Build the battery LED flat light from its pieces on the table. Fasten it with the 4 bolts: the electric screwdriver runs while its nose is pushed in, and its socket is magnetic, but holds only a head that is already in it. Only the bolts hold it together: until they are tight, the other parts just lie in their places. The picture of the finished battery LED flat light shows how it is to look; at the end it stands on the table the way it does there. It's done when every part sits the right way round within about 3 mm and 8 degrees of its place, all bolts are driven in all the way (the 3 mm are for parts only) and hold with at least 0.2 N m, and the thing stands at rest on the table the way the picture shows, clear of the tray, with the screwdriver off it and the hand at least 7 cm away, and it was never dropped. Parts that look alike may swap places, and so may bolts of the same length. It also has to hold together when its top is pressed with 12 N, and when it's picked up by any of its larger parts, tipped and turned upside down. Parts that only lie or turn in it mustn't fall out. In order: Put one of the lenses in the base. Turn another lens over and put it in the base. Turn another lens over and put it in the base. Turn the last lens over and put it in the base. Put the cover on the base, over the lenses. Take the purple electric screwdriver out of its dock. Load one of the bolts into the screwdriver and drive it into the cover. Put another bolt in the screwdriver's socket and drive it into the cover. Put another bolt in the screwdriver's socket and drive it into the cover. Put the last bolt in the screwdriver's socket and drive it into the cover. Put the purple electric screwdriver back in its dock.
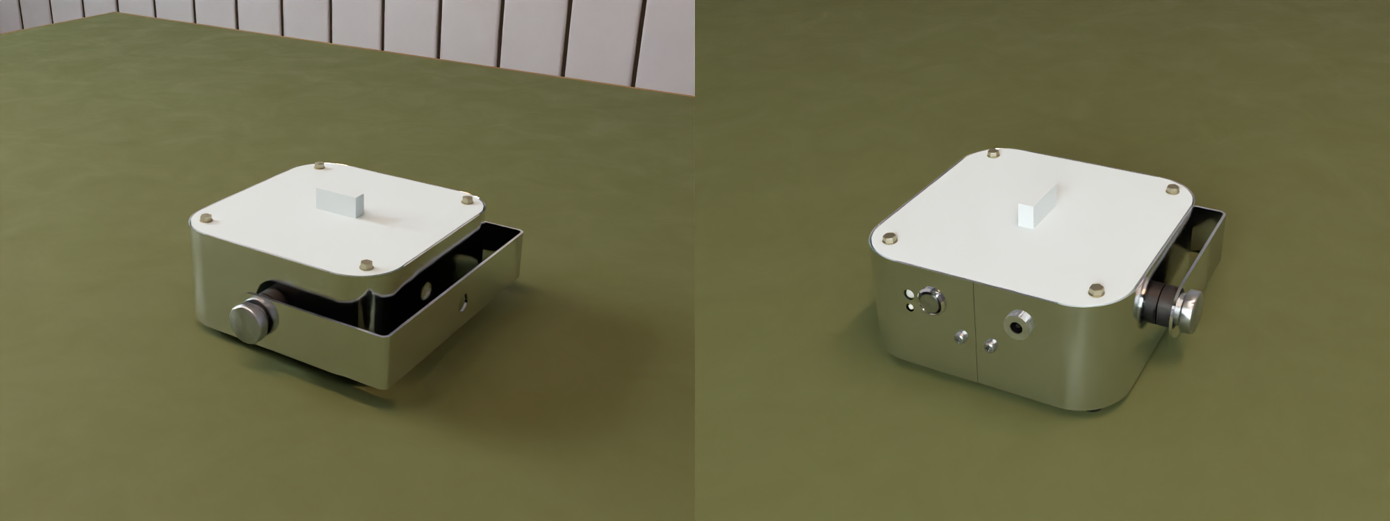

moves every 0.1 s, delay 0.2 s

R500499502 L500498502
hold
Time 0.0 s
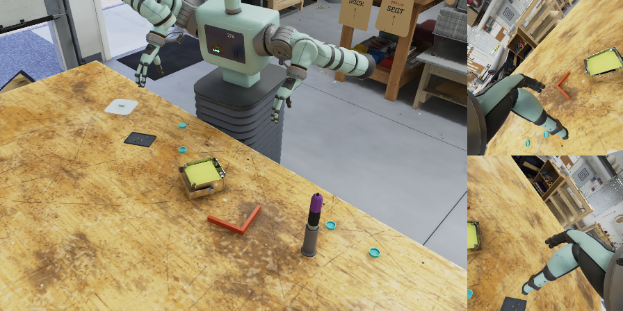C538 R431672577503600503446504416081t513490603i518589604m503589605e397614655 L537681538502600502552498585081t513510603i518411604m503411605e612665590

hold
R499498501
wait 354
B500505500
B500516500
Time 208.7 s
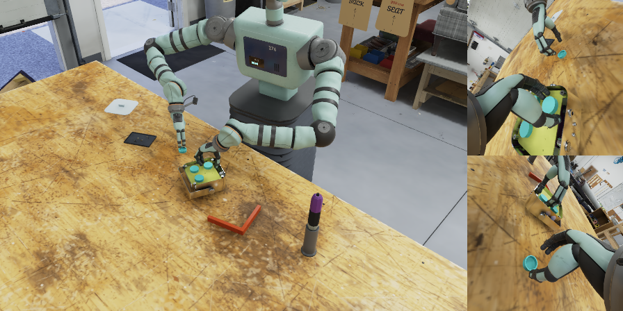C538 R449747591501600502512502401044t513511605i520567605m505568606e417687680 L476742550498600499595502467043t513490604i520435605m505435606e572699535

L501480501t499496500
L501480501
L501485501
L502491500
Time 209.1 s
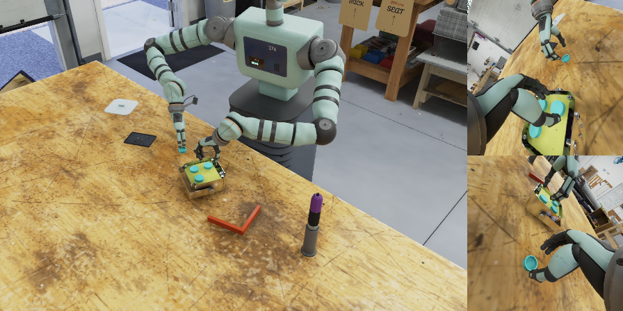C538 R449747591501600502512502401044t513511605i520567605m505568606e417687680 L476734550498600499595502468040t513487604i520435605m505435606e572695533

hold
hold
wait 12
L500500501
L499503500500500499500
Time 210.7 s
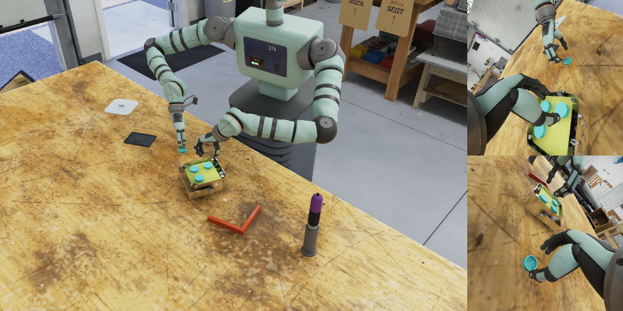C538 R449747591501600502512502401044t513511605i520567605m505568606e417687680 L476732550498600499595502467039t513487604i520435605m505435606e572693532

L499509500
L500514501501500499500
L500515502501500499500
L500513501
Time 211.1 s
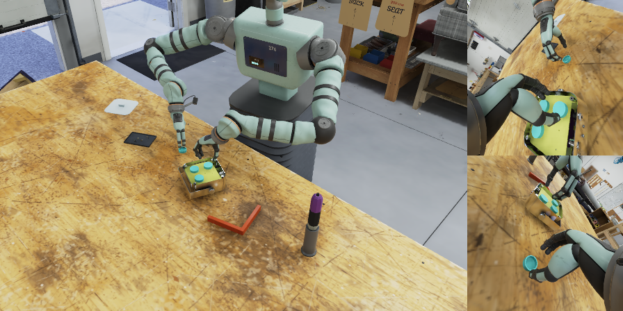C538 R449747591501600502512502401044t513511605i520567605m505568606e417687680 L476735550499600500595501467039t513487604i520435605m505435606e571694533

L501509500
L502506500
L502503500
L501502500
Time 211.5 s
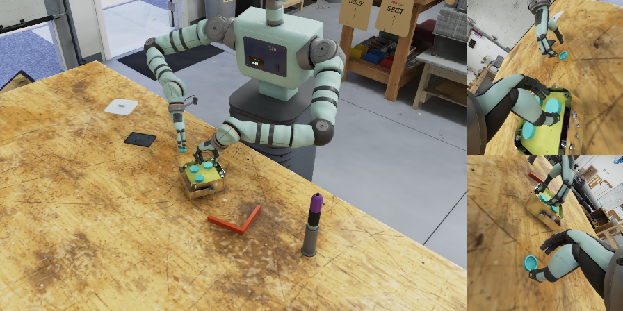C538 R449747591501600502512502401044t513511605i520567605m505568606e417687680 L476740550500600500595500467039t513487604i520435605m505435606e571697535

hold
hold
Lt500497500i500503500m500504500
Lt500495500i500504500m500506500
Li500504500
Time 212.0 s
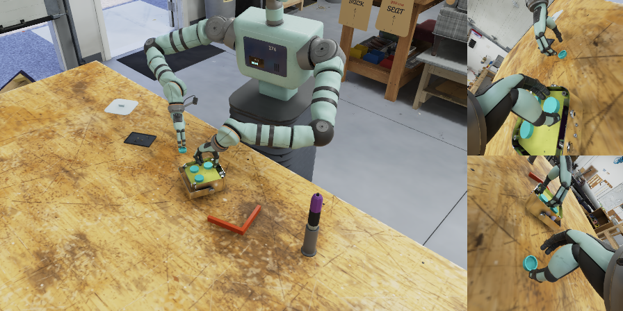C538 R449747591501600502512502401044t513511605i520567605m505568606e417687680 L476742550500600500595500467039t513487604i520435605m505435606e571698535

Lt500496500i500504500m500506499
Lt500496500i500504500m500506500
Lt500501500i500504500m500501500
Li500504500
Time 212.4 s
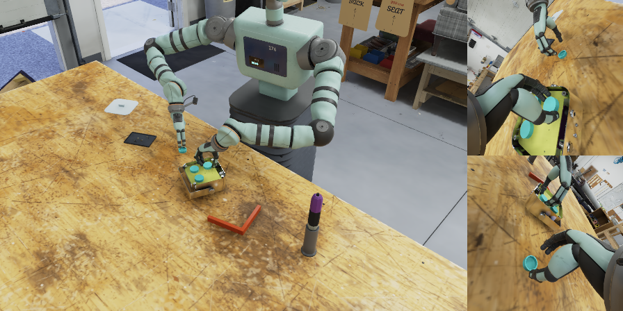C538 R449747591501600502512502401044t513511605i520567605m505568606e417687680 L476742550500600500595500467030t513482604i520440605m505440605e571698535

Lt500498500i500499500m500502499
Lt501492499i500501500m500504499
Lt501488498i499502499m500506498
Lt501488497i499505499m500506498
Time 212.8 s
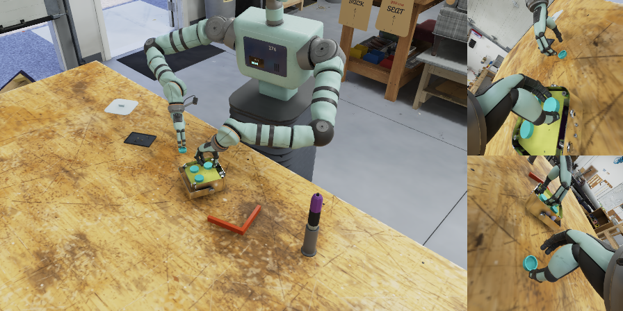C538 R449747591501600502512502401044t513511605i520567605m505568606e417687680 L476742550500600500595500467029t513484605i520443605m505442606e571698535

Lm500507498
Lt500489498
Lt500495499i500503499m500504499
Lt500500501i500499500m500499500
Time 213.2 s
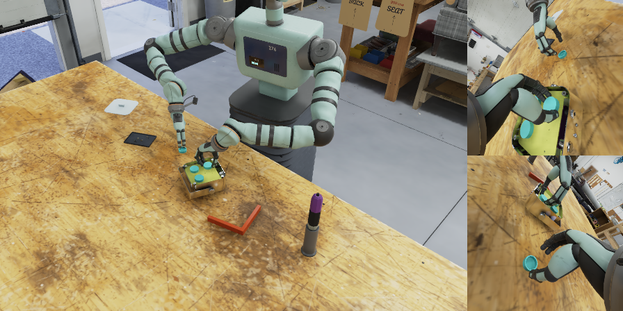C538 R449747591501600502512502401044t513511605i520567605m505568606e417687680 L476742550500600500595500467026t513481604i520443605m505442605e571698535

Lt500501500
Lt500501500i500498500m500498500
Lt500502500i500497500m500498500
Lt500502500i500497500m500497500
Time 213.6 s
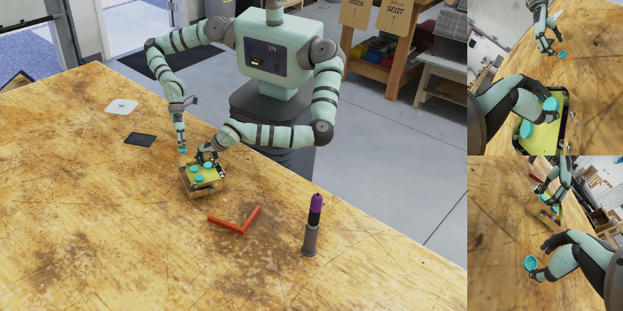C538 R449747591501600502512502401044t513511605i520567605m505568606e417687680 L476742550500600500595500467029t513483605i520442605m505441606e571698535

Lt500506500i500492500m500492500
hold
hold
hold
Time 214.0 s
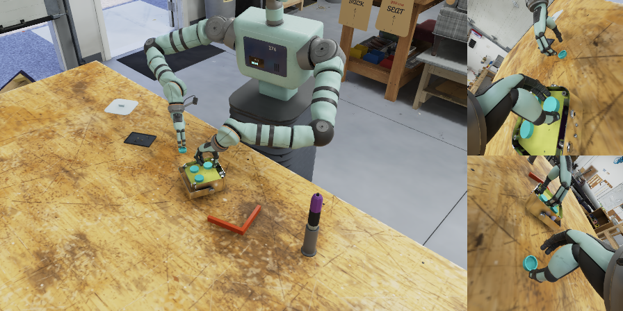C538 R449747591501600502512502401044t513511605i520567605m505568606e417687680 L476742550500600500595500467035t513485605i520438605m505437606e571698535

hold
hold
L500499500500500499500
L500501500500500498500
L500501500500500498500
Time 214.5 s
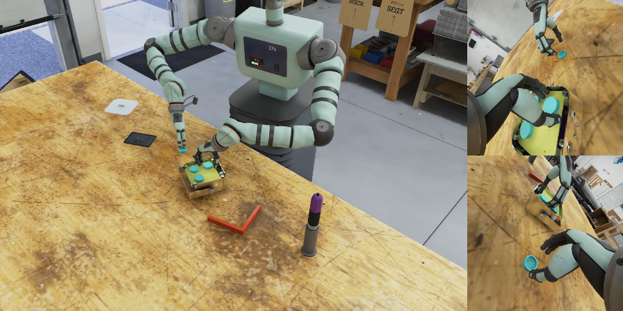C538 R449747591501600502512502401044t513511605i520567605m505568606e417687680 L476742550500600500595500467044t513489605i520433605m505432606e571698535

L500499500
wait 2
Lt500494500i500505500m500505500
hold
Lt500494500i500505500m500505500
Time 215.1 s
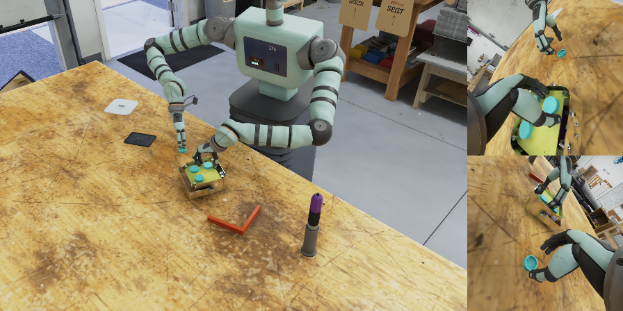C538 R449747591501600502512502401044t513511605i520567605m505568606e417687680 L475742550502600500594498467044t513489605i520433605m505432605e569697535

Lt500495500i500505500m500505500
Lt500495500i500505500m500505500
Lt500496500i500505500m500505500
Lt500500499i500499500m500505500
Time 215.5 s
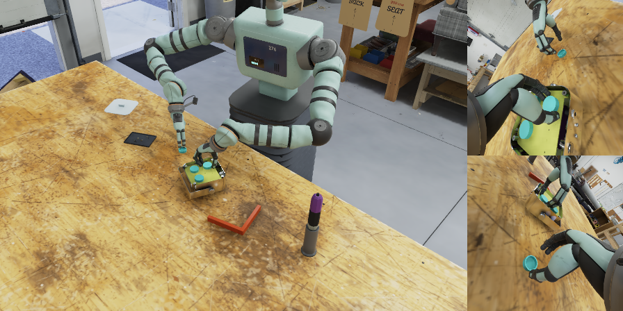C538 R449747591501600502512502401044t513511605i520567605m505568606e417687680 L475742550502600500595498467032t513483605i520438605m505438605e569697535

Lt500497499i500501500m500501499
Lt500492498i499503499m500502499
Lt501487497i499505499m500504498
Lt501488498
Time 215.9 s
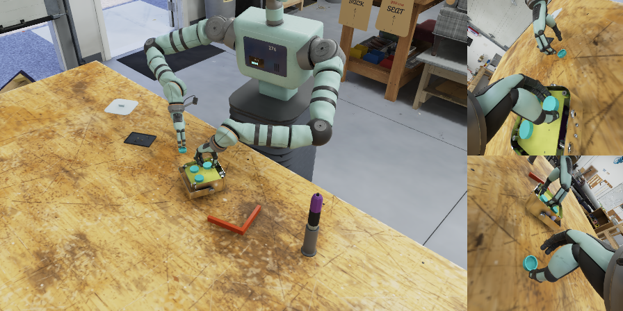C538 R449747591501600502512502401044t513511605i520567605m505568606e417687680 L475742550502600500595498467029t513482604i520440605m505441606e569697535

Li500505499
Lt501490498
Lm500505499
hold
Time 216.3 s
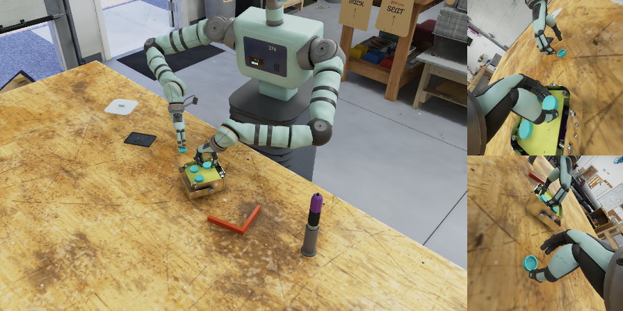C538 R449747591501600502512502401044t513511605i520567605m505568606e417687680 L475742550502600500595498467026t513480604i520441605m505441605e569697535

hold
Lt500492498i499504499m500504498
Lt500497500i500502500m500502500
Lt500501500i500499500m500499500
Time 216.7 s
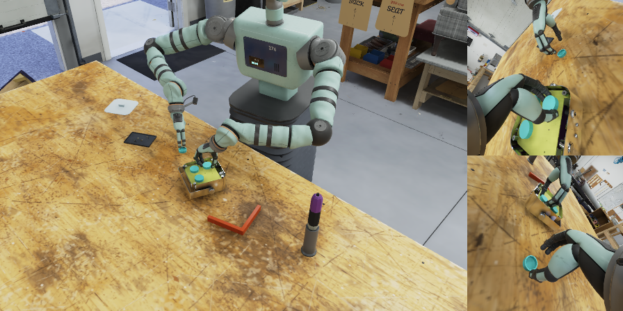C538 R449747591501600502512502401044t513511605i520567605m505568606e417687680 L475742550502600500595498467026t513480604i520441605m505441605e569697535

Lt500501500
Lt500501500i500498500m500498500
Lt500502500i500497500m500497500
Lt500505500i500495500m500494500
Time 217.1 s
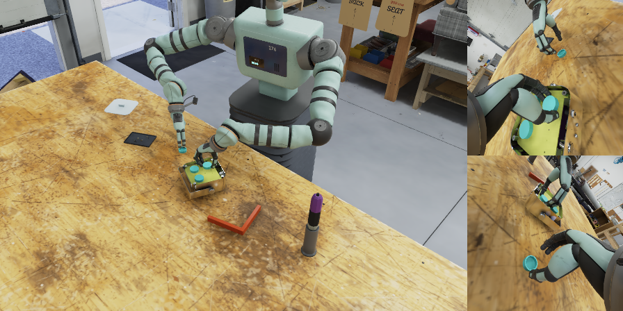C538 R449747591501600502512502401044t513511605i520567605m505568606e417687680 L475742550502600500595498467030t513482605i520440605m505440605e569697535

Lt500507500i500494500m500492500
Lt500505500m500492500
Lt500503500m500494500
Lm500496500
hold
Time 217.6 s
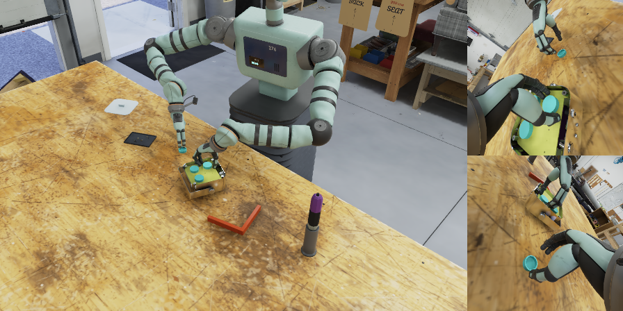C538 R449747591501600502512502401044t513511605i520567605m505568606e417687680 L475742550502600500595498467042t513488605i521434605m505432605e569697535

Lm500499500
L499498501500500499500m500501500
L498498501500500498500
L499498501500500498500m500502500
